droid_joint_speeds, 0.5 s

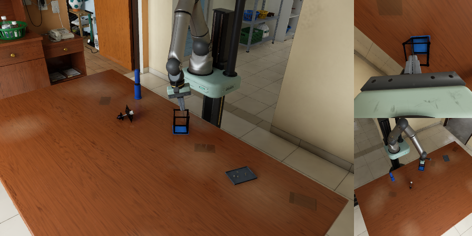R joints -18 30 10 117 11 39 148, 409 229 136, -16 14 -98, 74 -63 -22, 0. Torso joints 535. Base. Camera 1292 1105 848, -59 -61 -53, -73 68 4

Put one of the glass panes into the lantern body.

[-0.03, 0.12, 0.00, 0.02, 0.02, -0.14, -0.01, 1.00, 0.000, 0.000, 0.000, 0.000]
